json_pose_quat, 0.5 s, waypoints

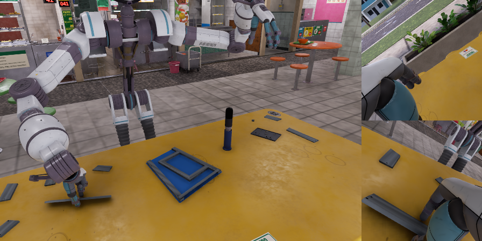R 652 -418 781, 2 0 -100, -94 34 -2, 19, tips 21 30 153, 22 85 154, 8 55 93. L 611 476 1299, 0 0 -100, -100 0 0, 119, tips 21 14 152, 30 -130 154, 6 -130 154. Base. Camera 1529 -368 1458, -83 38 -42, 43 90 -3
{"right": {"position": [0.652, -0.418, 0.781], "rotation": [0.006, -0.573, 0.820, -0.007], "gripper": 0.019, "thumb": [0.021, 0.030, 0.153], "index": [0.022, 0.085, 0.154], "middle": [0.008, 0.055, 0.093]}, "left": {"position": [0.611, 0.476, 1.299], "rotation": [0.000, -0.708, 0.706, 0.001], "gripper": 0.119, "thumb": [0.021, 0.014, 0.152], "index": [0.030, -0.130, 0.154], "middle": [0.006, -0.130, 0.154]}, "base": [0.000, 0.000, 0.000]}

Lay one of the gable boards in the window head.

{"right": {"position": [0.651, -0.418, 0.783], "rotation": [0.010, -0.574, 0.819, -0.011], "gripper": 0.014, "thumb": [0.021, 0.035, 0.153], "index": [0.022, 0.083, 0.154]}}
